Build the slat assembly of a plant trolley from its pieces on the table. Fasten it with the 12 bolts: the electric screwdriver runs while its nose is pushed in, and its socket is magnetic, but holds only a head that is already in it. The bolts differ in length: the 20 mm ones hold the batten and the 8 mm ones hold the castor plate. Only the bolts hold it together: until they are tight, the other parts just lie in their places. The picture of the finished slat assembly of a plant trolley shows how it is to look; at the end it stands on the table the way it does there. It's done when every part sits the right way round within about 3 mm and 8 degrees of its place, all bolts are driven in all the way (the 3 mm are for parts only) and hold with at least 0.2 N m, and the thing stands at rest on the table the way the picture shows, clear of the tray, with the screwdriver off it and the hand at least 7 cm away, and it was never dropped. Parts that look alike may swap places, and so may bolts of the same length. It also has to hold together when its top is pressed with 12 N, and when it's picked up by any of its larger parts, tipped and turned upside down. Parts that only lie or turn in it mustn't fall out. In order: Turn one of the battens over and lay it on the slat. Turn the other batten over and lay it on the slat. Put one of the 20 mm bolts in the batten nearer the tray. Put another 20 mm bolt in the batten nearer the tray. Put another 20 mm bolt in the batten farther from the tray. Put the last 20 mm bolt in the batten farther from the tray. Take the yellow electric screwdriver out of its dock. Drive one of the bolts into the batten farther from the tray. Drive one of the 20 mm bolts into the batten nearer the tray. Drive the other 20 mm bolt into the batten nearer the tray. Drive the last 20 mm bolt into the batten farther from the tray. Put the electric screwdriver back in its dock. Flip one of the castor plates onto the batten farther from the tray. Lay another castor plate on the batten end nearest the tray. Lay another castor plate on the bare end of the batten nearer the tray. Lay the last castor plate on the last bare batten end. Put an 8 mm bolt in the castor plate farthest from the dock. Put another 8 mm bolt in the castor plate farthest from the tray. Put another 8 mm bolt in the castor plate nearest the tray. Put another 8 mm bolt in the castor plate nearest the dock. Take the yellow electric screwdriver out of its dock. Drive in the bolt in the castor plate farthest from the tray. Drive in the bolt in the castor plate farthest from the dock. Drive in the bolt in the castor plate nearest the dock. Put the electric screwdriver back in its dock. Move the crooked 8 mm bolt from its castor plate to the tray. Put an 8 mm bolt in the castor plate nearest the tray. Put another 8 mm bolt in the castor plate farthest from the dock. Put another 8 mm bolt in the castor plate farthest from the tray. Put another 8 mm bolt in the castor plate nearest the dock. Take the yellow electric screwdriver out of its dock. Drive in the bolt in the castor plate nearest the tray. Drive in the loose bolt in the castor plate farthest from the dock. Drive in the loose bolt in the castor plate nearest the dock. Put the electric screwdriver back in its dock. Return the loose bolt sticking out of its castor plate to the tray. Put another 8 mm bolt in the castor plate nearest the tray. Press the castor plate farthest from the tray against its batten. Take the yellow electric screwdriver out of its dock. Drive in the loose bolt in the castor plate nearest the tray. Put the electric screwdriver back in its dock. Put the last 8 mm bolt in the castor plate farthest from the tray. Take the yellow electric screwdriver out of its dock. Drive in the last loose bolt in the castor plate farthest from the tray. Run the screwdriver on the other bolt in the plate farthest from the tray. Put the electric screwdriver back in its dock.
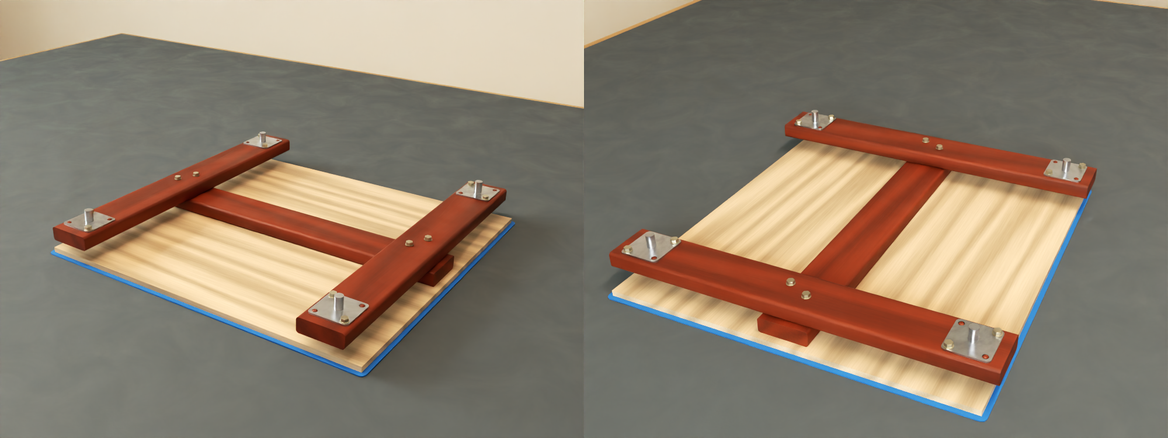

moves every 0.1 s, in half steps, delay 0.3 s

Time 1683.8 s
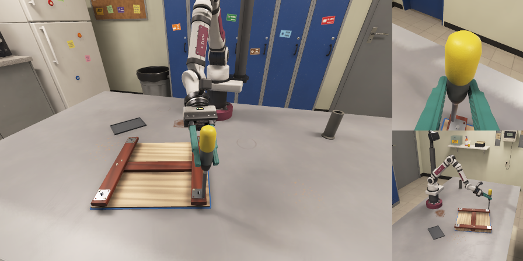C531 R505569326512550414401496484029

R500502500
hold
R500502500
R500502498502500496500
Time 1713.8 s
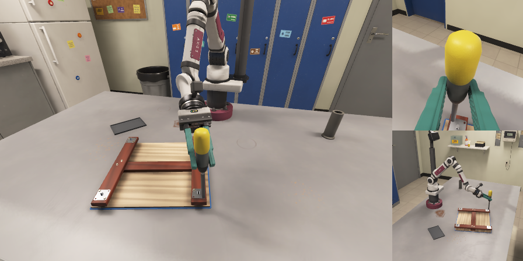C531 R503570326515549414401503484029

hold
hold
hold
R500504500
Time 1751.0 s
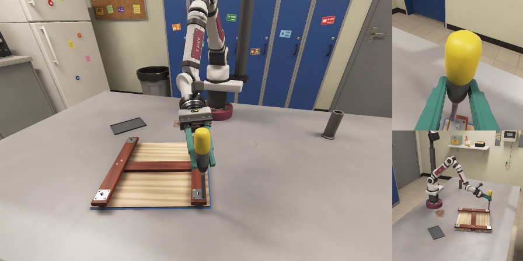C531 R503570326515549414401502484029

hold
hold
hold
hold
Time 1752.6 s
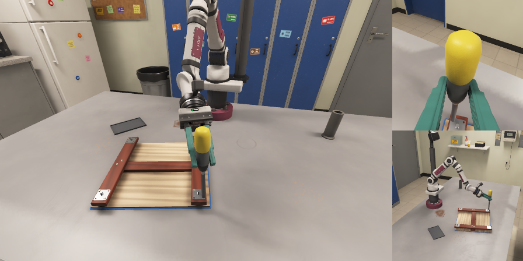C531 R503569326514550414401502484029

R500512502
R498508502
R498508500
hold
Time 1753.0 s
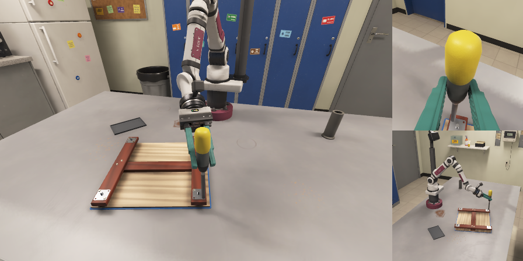C531 R503570326515549414401502484029

hold
hold
hold
hold
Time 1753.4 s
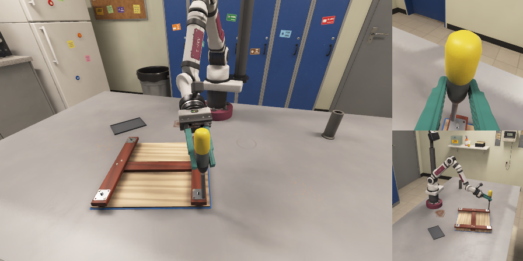C531 R503570326515549414401502484029

hold
hold
hold
hold
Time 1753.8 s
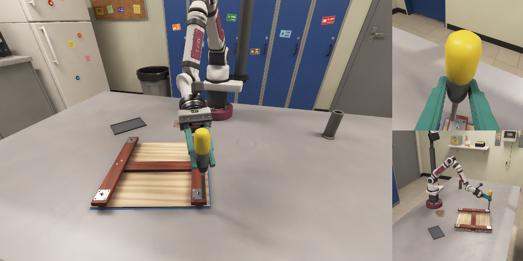C531 R503570326516549414401502483029

hold
hold
hold
hold
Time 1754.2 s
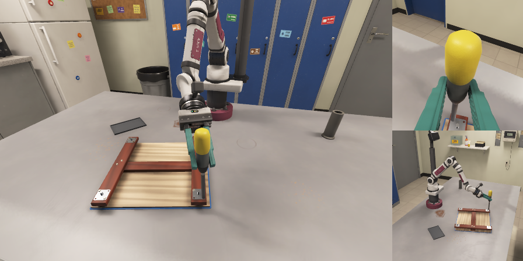C531 R503570326515549414401502484029

hold
hold
hold
hold
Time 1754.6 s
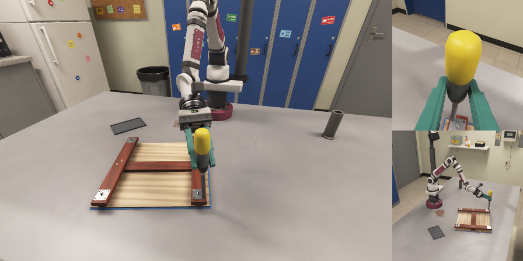C531 R503570326515549414401502484029

hold
hold
hold
hold
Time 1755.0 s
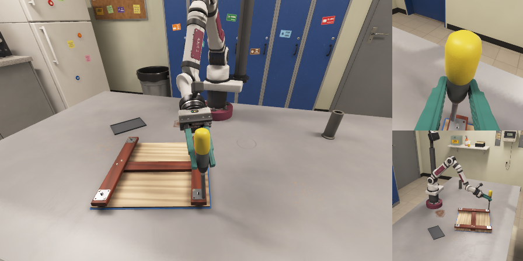C531 R503570326515549414401502484029

hold
hold
hold
hold
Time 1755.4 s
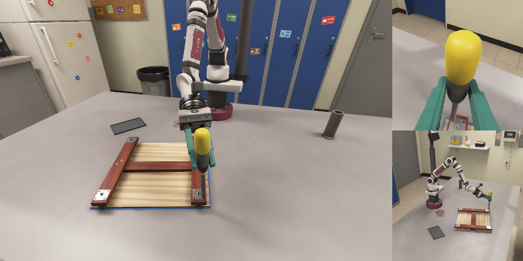C531 R503570326515549414401502484029

hold
hold
hold
hold
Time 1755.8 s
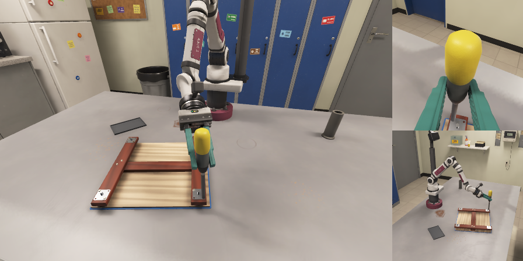C531 R503570326515549414401502484029

hold
hold
hold
hold
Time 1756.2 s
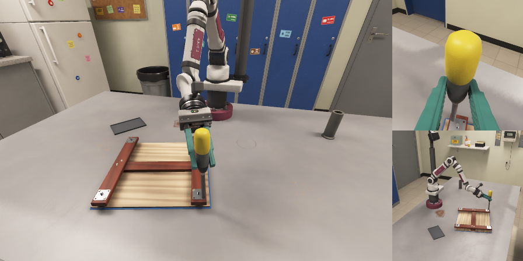C531 R503570326515549414401502484029

hold
hold
hold
hold
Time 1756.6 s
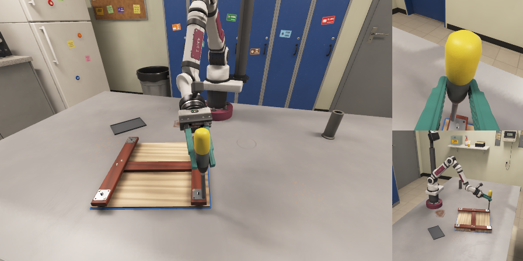C531 R503570326515549414401502484029

hold
hold
hold
hold
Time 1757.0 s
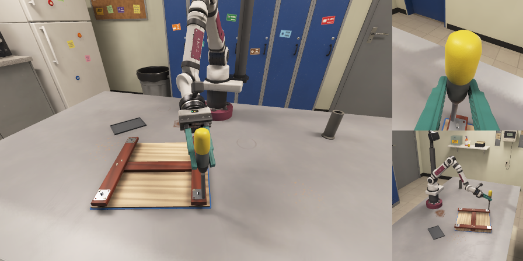C531 R503570326515549414401502484029

hold
hold
hold
hold
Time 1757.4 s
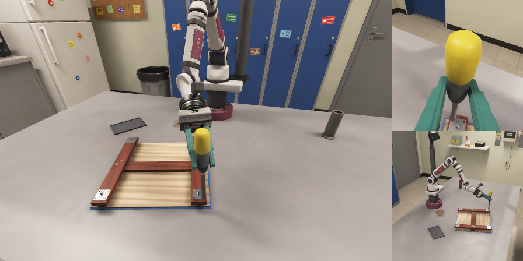C531 R503570326515549414401502484029

hold
hold
hold
hold
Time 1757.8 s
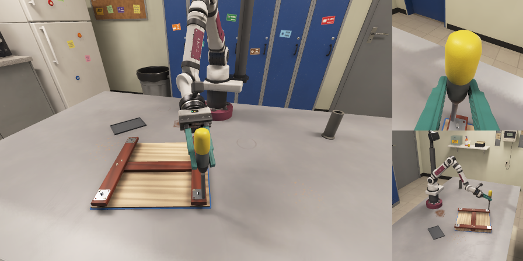C531 R503570326515549414401502484029

hold
hold
hold
hold
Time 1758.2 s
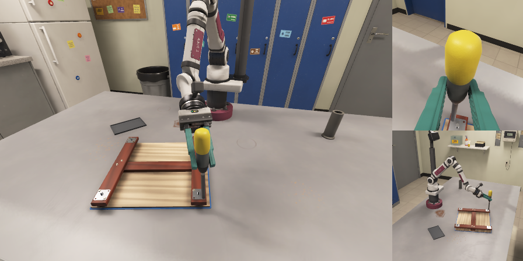C531 R503570326515549414401502484029

hold
hold
hold
hold
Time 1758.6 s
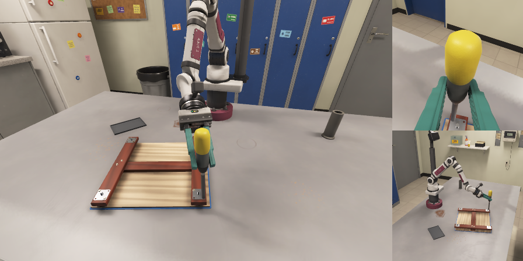C531 R503570326515549414401502484029

hold
hold
hold
hold
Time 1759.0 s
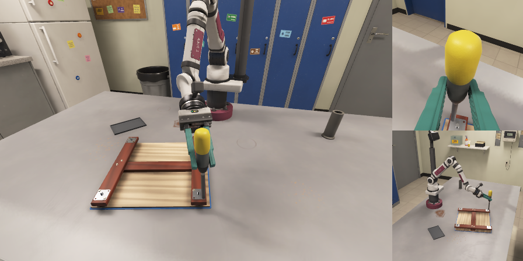C531 R503570326515549414401502484029

hold
hold
hold
hold
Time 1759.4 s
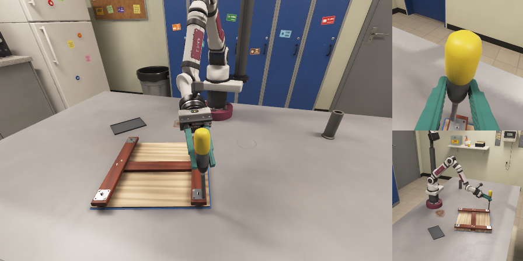C531 R503570326515549414401502484029

hold
hold
hold
hold
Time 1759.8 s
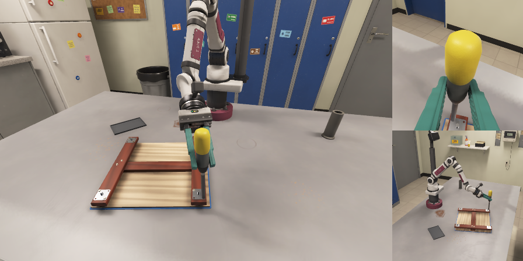C531 R503570326515549414401502484029

hold
hold
hold
hold
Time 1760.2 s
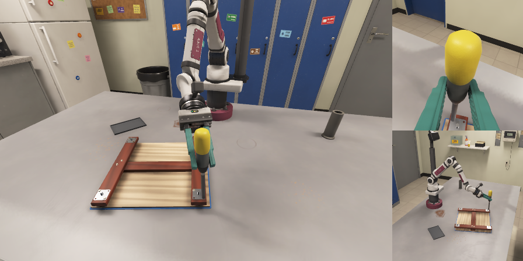C531 R503570326515549414401502484029

R500504502
R502502502
R502500502
R502498500
